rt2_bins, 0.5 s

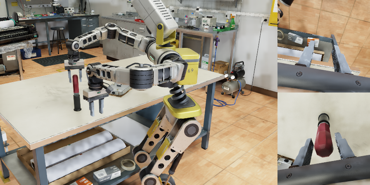R 525 -205 193, 0 0 -100, 100 7 0, 48. L 421 195 164, 1 0 -100, 86 51 1, 38. Base. Camera 454 1394 730, -18 -91 -37, -98 19 1

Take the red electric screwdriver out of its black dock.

0 128 129 111 128 128 128 143 128 128 128 128 128 128 167 128 128 128
